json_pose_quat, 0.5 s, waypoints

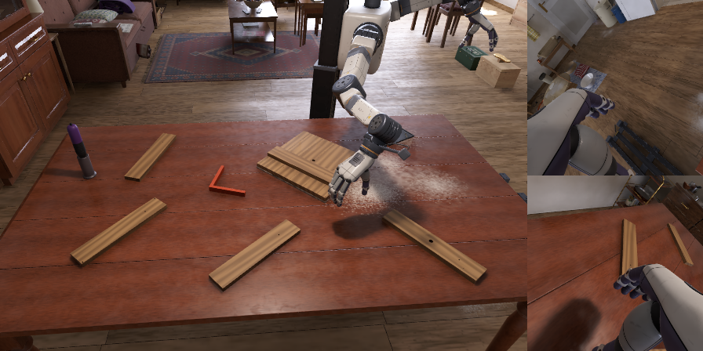R 180 -937 119, 5 -5 -100, -66 -75 1, 84, tips 15 -3 124, 21 96 125, 4 96 125, -13 97 122, -27 96 107. L 515 -5 315, 0 0 -100, -100 0 0, 96, tips 15 12 123, 21 -106 124, 4 -106 125, -13 -107 122, -28 -104 102. Base. Camera 229 -1808 856, -28 73 -62, 93 36 0
{"right": {"position": [0.180, -0.937, 0.119], "rotation": [0.015, 0.936, -0.350, 0.032], "gripper": 0.084, "thumb": [0.015, -0.003, 0.124], "index": [0.021, 0.096, 0.125], "middle": [0.004, 0.096, 0.125], "ring": [-0.013, 0.097, 0.122], "little": [-0.027, 0.096, 0.107]}, "left": {"position": [0.515, -0.005, 0.315], "rotation": [0.001, -0.708, 0.706, -0.002], "gripper": 0.096, "thumb": [0.015, 0.012, 0.123], "index": [0.021, -0.106, 0.124], "middle": [0.004, -0.106, 0.125], "ring": [-0.013, -0.107, 0.122], "little": [-0.028, -0.104, 0.102]}, "base": [0.000, 0.000, 0.000]}

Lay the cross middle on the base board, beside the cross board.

{"right": {"position": [0.179, -0.938, 0.118], "rotation": [0.014, 0.936, -0.350, 0.034], "middle": [0.004, 0.097, 0.125], "ring": [-0.012, 0.097, 0.122], "little": [-0.027, 0.097, 0.106]}, "left": {"position": [0.515, -0.006, 0.315], "rotation": [0.002, -0.708, 0.706, -0.001]}, "base": [0.014, 0.006, 0.160]}
